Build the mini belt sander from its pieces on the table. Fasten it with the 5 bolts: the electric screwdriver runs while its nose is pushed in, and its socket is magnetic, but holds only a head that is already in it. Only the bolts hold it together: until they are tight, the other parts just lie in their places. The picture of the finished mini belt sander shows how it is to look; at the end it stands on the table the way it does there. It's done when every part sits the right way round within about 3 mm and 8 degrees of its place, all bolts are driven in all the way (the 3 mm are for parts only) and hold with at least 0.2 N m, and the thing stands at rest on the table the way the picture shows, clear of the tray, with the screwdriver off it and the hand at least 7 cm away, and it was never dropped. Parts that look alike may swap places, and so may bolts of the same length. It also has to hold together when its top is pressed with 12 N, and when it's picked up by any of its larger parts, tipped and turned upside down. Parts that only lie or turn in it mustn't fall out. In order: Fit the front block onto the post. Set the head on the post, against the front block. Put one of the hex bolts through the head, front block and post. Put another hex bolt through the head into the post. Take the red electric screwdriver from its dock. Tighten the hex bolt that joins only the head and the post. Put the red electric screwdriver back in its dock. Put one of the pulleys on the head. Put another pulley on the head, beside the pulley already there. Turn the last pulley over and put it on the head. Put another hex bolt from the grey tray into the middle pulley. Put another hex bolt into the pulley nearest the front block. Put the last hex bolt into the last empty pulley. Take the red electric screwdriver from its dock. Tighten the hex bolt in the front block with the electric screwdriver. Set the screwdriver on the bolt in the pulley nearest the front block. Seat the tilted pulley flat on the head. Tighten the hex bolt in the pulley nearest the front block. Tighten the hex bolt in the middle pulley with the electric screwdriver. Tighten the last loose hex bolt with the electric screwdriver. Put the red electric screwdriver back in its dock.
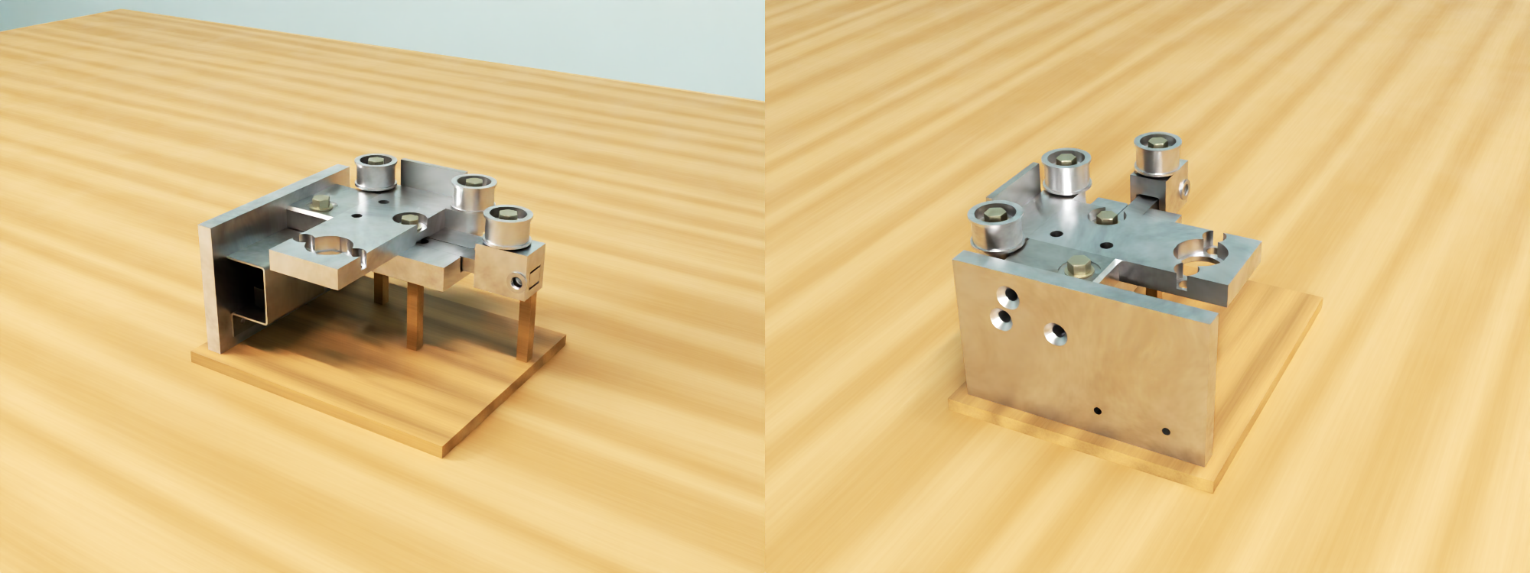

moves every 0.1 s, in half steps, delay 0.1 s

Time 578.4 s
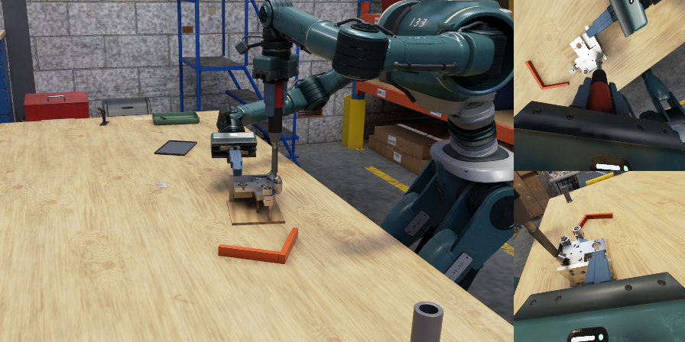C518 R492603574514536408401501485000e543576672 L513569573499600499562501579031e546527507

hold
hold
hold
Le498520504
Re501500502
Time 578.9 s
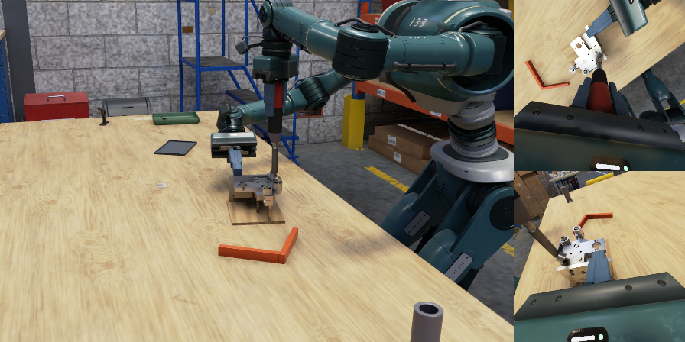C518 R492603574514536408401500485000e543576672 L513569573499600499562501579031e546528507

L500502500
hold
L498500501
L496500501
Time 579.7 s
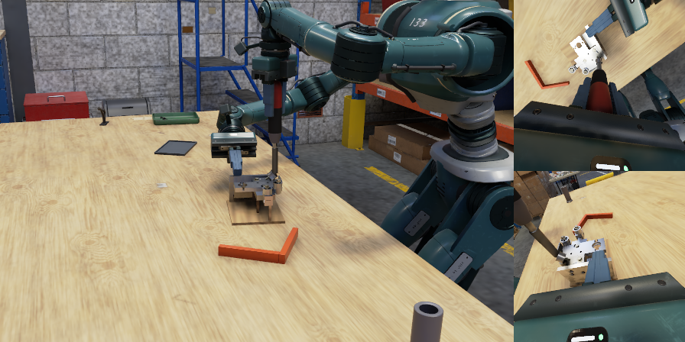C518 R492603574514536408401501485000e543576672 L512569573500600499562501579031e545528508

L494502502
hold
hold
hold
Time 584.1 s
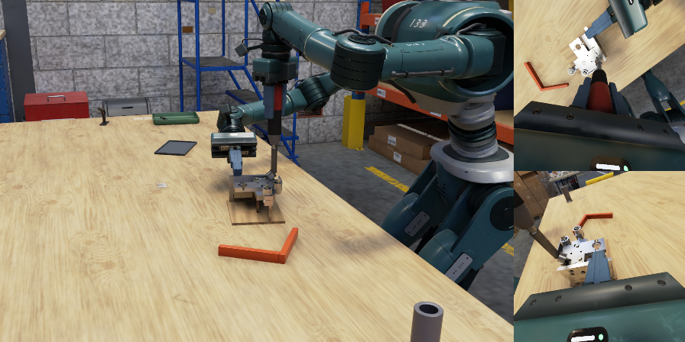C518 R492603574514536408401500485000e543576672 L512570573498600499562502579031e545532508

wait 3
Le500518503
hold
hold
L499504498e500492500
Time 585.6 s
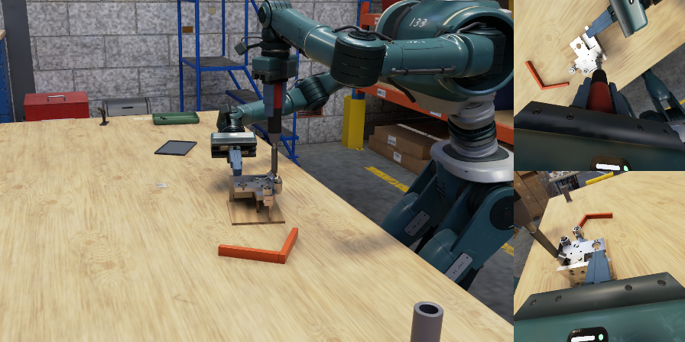C518 R492603574514536408401501485000e543576672 L512569573499600499562501579031e545530508

L498502501
L497500500
hold
hold
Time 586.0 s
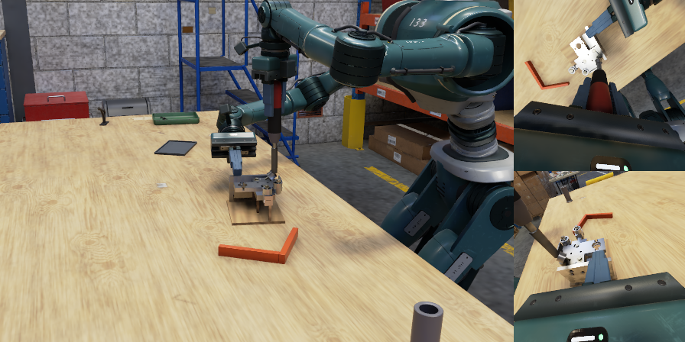C518 R492603574514536408401501485000e543576672 L512569573499600499562501579031e545530508

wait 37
L499506498
L499508496
L498508497
L496508498
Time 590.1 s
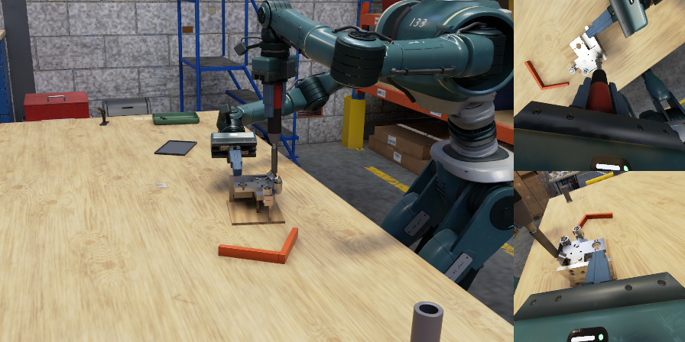C518 R492603574514536408401500485000e543576672 L512569573499600499562501579031e545530508

L496506501
L496506501
L498506504
L499506506
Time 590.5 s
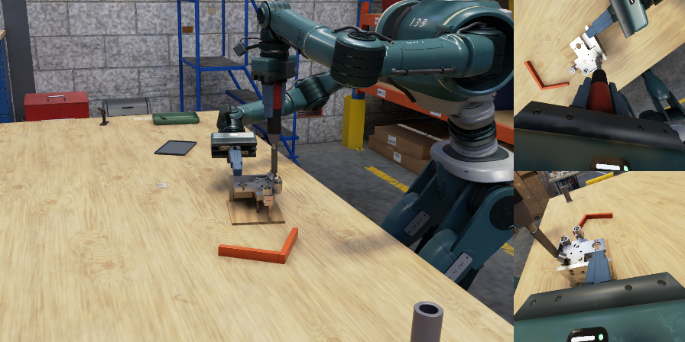C518 R492603574514536408401500485000e543576672 L512570573500600499562501579031e545530508

L502506503
L503506500
L503506498
L502506496
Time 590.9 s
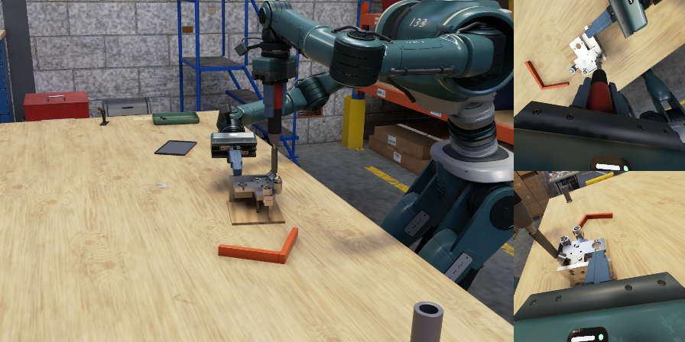C518 R492603574514536408401501485000e543576672 L512570573499600498562502579031e545530508

L499506496
L498506494
L498506497
L497504500
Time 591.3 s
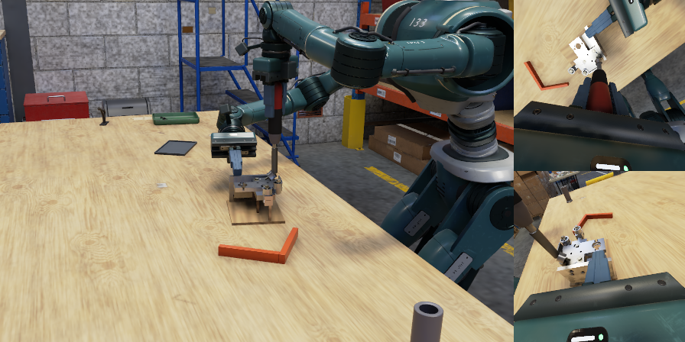C518 R492603574514536408401501485000e543576672 L512570573499600500562501579031e545531507

L497502502
L498500501
hold
hold
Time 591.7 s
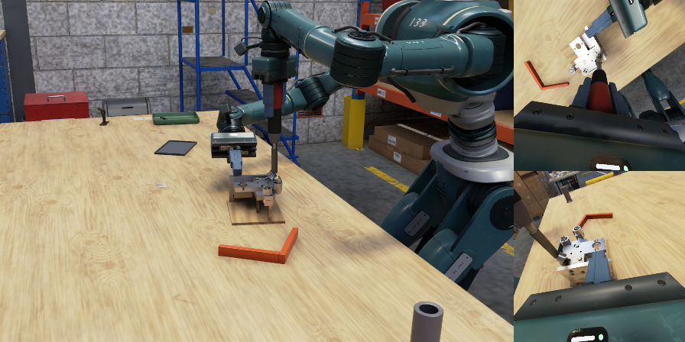C518 R492603574514536408401501485000e543576672 L512569573499600499562501579031e545530508

hold
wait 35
L500504500
L501508502
hold
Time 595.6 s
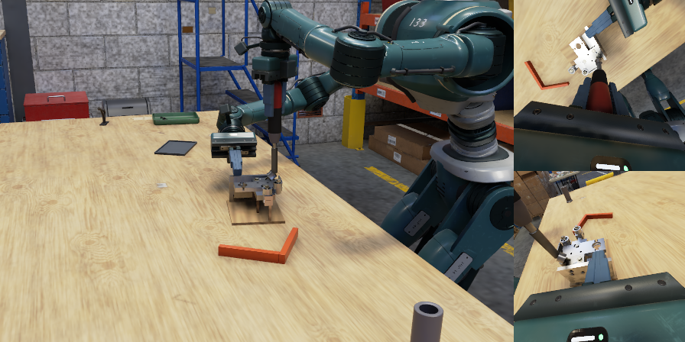C518 R492603574514536408401501485000e543576672 L512569573499600499562502579031e545530508

L502508499
L502506496
L499504496
L496504495
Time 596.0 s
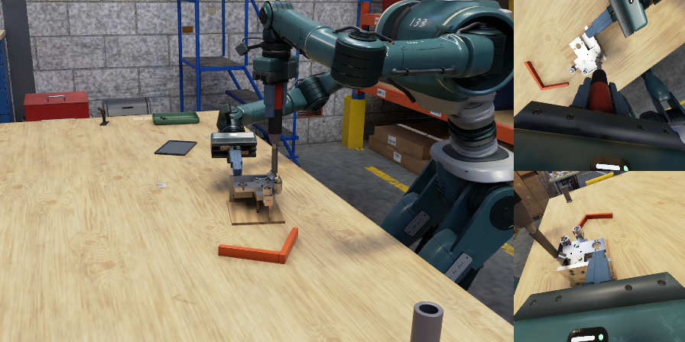C518 R492603574514536408401501485000e543576672 L513570573498600499562501579031e545530508

L495506496
L494506499
L496506501
L497506502
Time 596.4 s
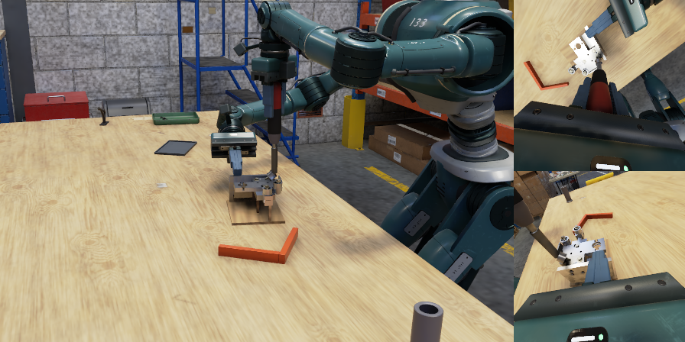C518 R492603574514536408401500485000e543576672 L512570573500600499562501579031e545530508

L498506504
L501504504
L504504502
L502504499
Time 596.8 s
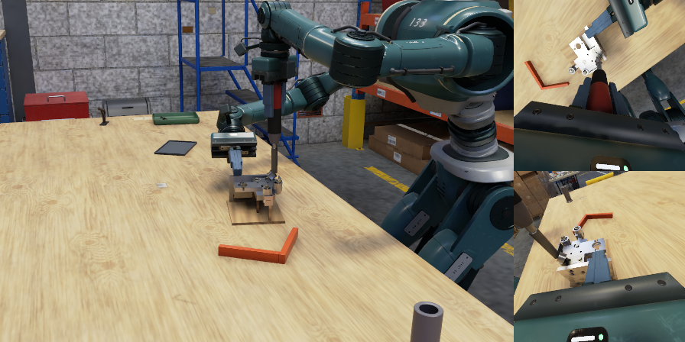C518 R492603574514536408401501485000e543576672 L512570573499600498562502579031e545530509

hold
L498504497
L499500498
L499500498
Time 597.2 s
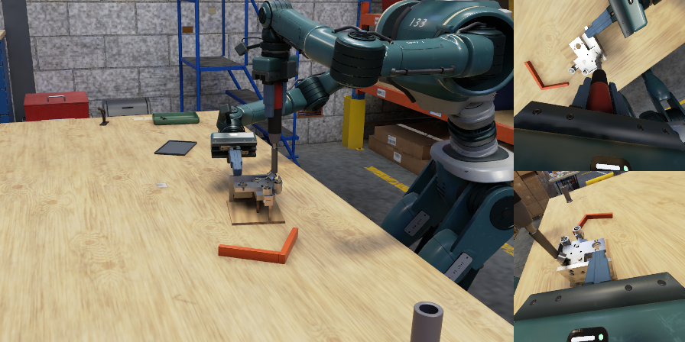C518 R492603574514536408401501485000e543576672 L512569573499600499562501579031e545530508

hold
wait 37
L498504501
L500506503
L501506502
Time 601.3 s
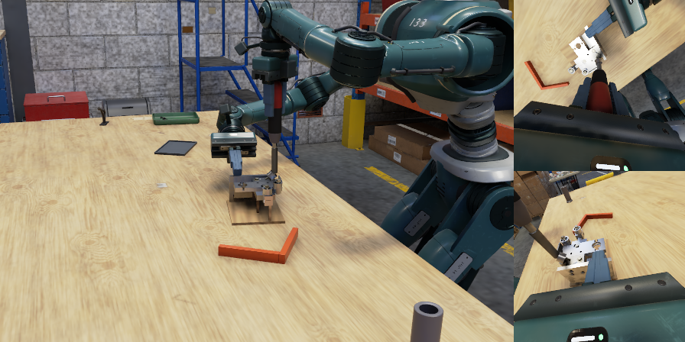C518 R492603574514536408401501485000e543576672 L512569573499600499562501579031e545530508

L503506498
hold
L498506494
L495504496
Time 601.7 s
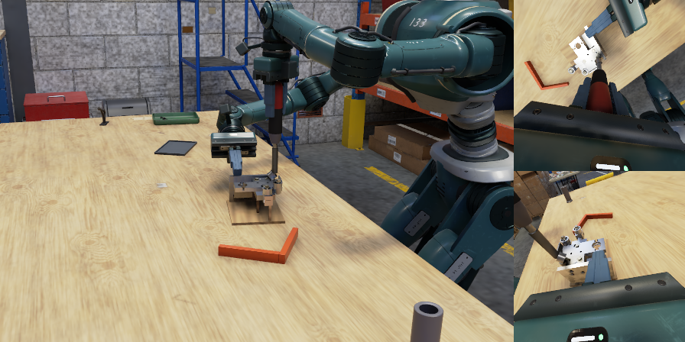C518 R492603574514536408401501485000e543576672 L513570573498600499562502579031e545530507

L493506498
L494506499
L494506502
L495506504
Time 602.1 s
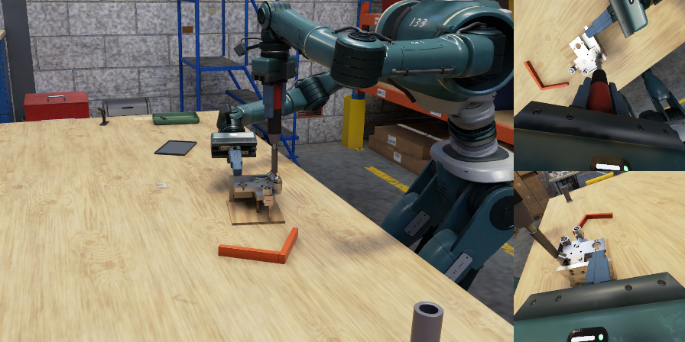C518 R492603574514536408401500485000e543576672 L512570573500600499562501579031e545530508

L498506504
L501504504
L501504502
hold
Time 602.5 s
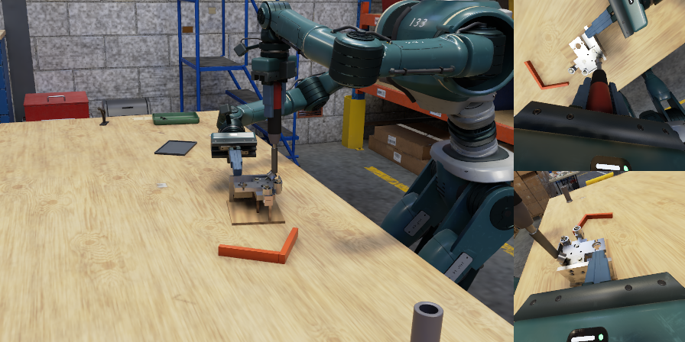C518 R492603574514536408401501485000e543576672 L512570574499600498562502579031e544530509

L498506497
L496504495
L496500495
hold
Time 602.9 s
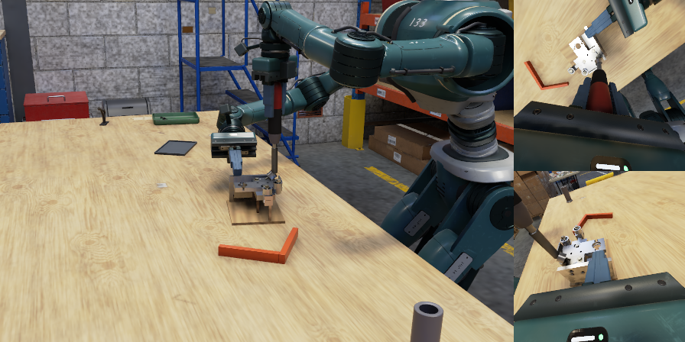C518 R492603574514536408401501485000e543576672 L512569573499600499562501579031e545530508

hold
hold
hold
hold
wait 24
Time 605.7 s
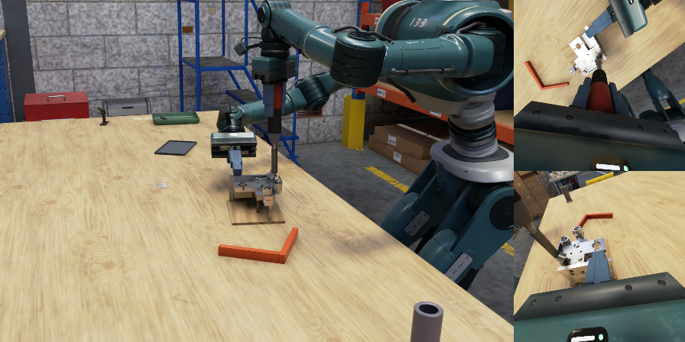C518 R492603574514536408401501485000e543576672 L512569573499600499562501579031e545530508

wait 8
L498502497
hold
hold
L498502497
hold
L496504495
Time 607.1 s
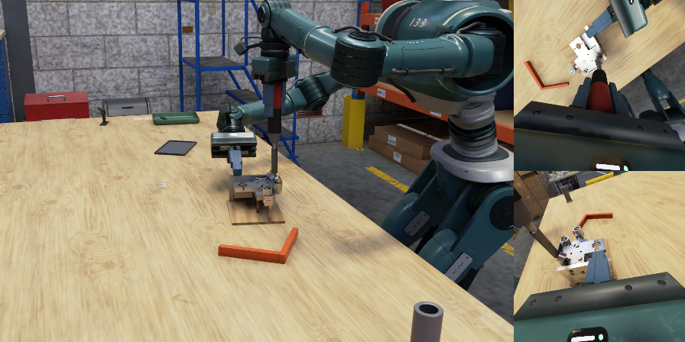C518 R492603574514536408401501485000e543576672 L512569573500600500562501579031e545530508

hold
hold
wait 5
L497502500
hold
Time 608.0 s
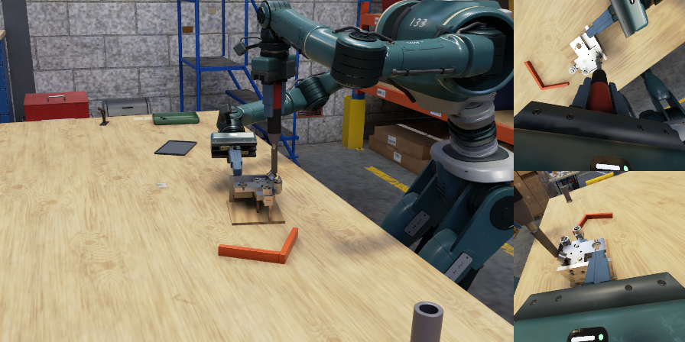C518 R492603574514536408401501485000e543576672 L512569572500600500562500579031e545530507

L498502501
hold
L497502502
L497502502
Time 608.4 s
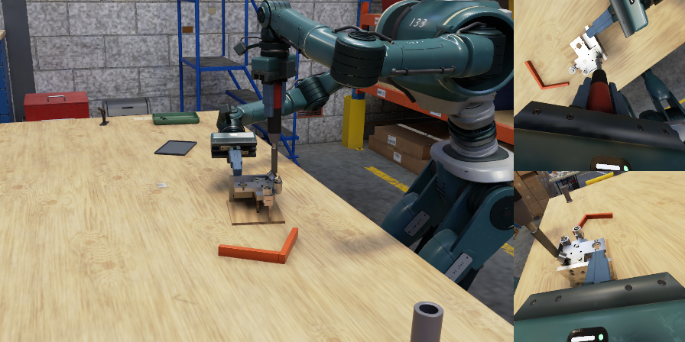C518 R492603574514536408401501485000e543576672 L512569573500600499562501579031e545530508

L498504504
L498502504
hold
L497502502
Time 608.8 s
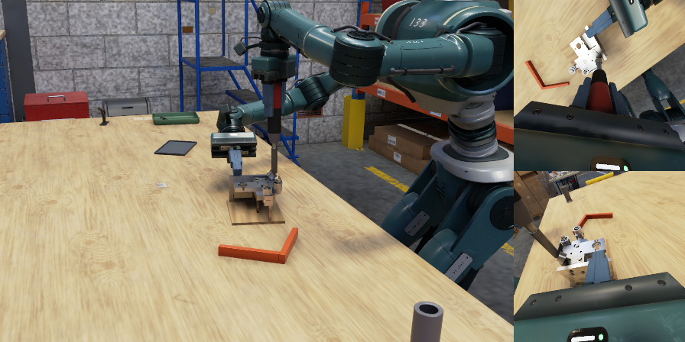C518 R492603574514536408401501485000e543576672 L512569573500600498562502579031e545530509

hold
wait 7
L500502500
L500502497
L500502497
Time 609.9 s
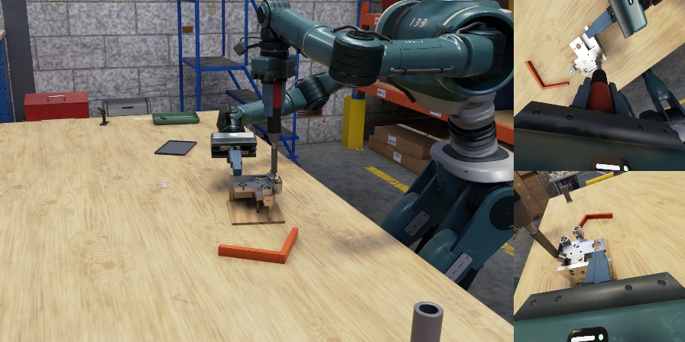C518 R492603574514536408401501485000e543576672 L512569573499600498562502579031e545530508

L500502497
L502502499
L502502496
hold
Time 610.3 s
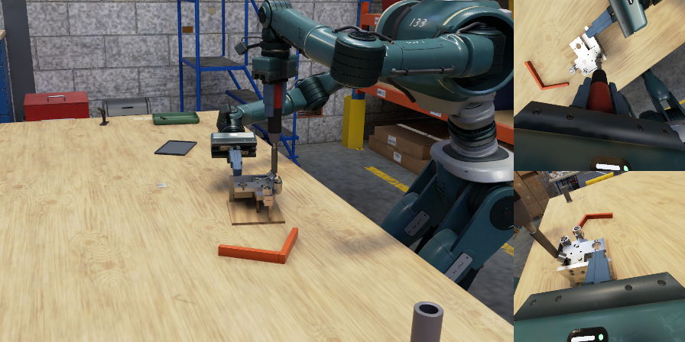C518 R492603574514536408401501485000e543576672 L512569573499600499562501579031e545530508

hold
hold
hold
hold
Le498514504
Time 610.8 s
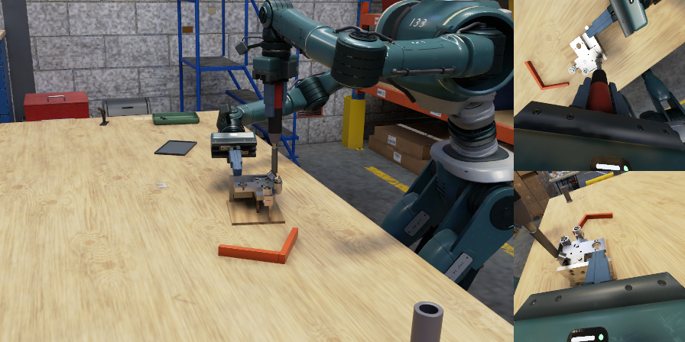C518 R492603574514536408401501485000e543576672 L512569573499600499562501579031e545530507

hold
hold
hold
hold
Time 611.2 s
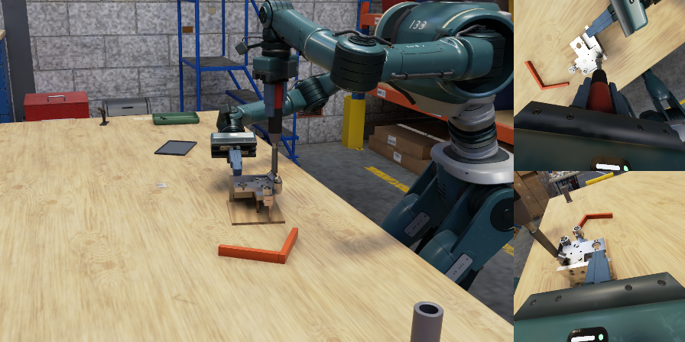C518 R492603574514536408401501485000e542576672 L512569572499600499562501579031e545532508

L498502501
L496504501
L496502501
L496502501
L496502501
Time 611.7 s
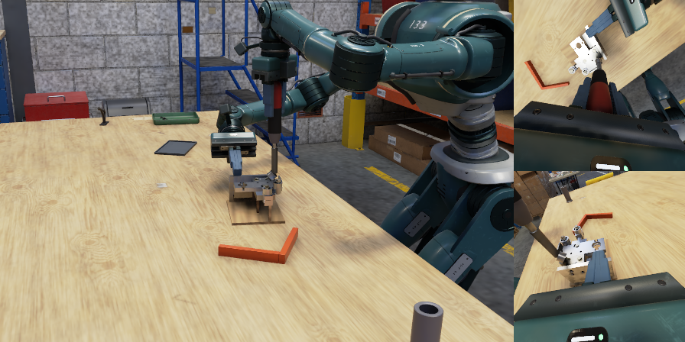C518 R492603574514536408401501485000e542576672 L512569573500600499562501579031e545532508

L494502502
hold
hold
hold
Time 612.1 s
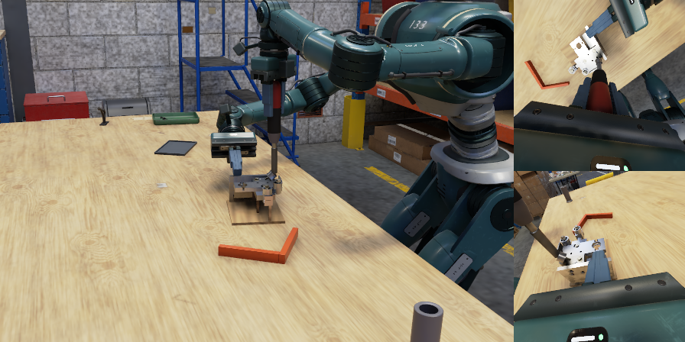C518 R492603574514536408401500485000e542576672 L512569573500600498562501579031e544532509

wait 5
L497506500
L497508500
L499510498
L500510500
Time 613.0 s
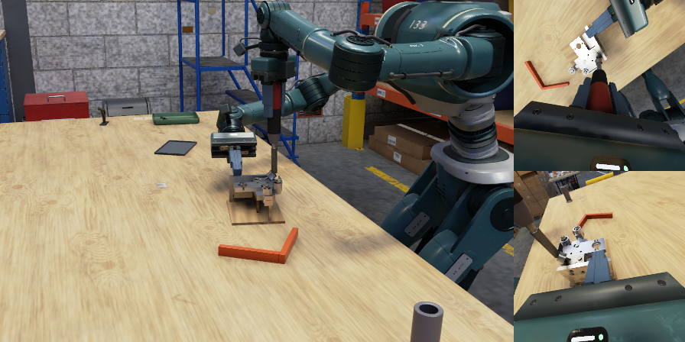C518 R492603574514536408401500485000e542576672 L512570573500600499562501579031e545532509

L500512500
hold
L499510498
L499512498
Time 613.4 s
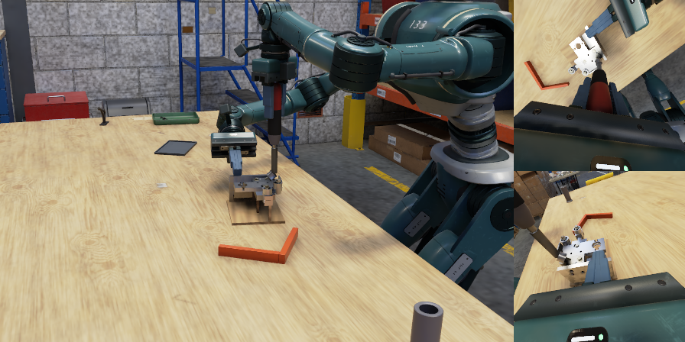C518 R492603574514536408401500485000e542576672 L512570573499600499562502579031e545532508

hold
L497514500
hold
hold
